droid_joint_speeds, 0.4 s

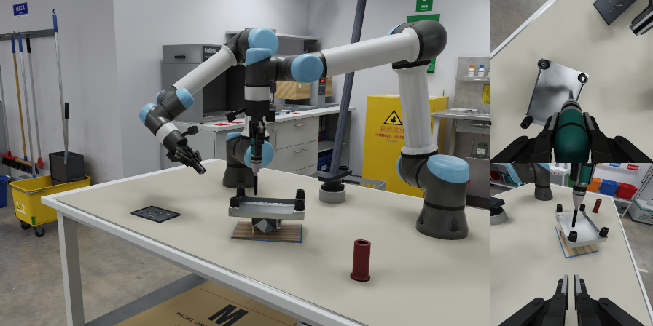R joints -24 -2 126 89 48 35, 448 -268 168, -11 79 -61, 97 23 12, 8. L joints 39 11 91 103 89 1, 412 -46 257, -1 -2 -100, -62 -78 2, 35. Camera 1437 778 503, -74 -63 -22, -65 76 0

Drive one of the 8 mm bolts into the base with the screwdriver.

[0.12, 0.15, -0.21, 0.19, 0.41, -0.29, 0.89, 0.00, 0.01, 0.06, 0.05, 0.03, 0.00, 0.70]
